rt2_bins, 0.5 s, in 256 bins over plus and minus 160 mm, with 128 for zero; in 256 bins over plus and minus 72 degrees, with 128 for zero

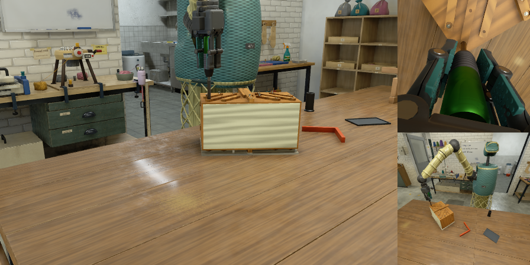R 689 -609 290, -1 3 -100, 99 16 0, 29. Base. Camera 1552 -1230 387, -79 54 -29, 56 83 -1

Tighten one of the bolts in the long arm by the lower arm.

0 128 128 127 128 128 128 253 128 128 128
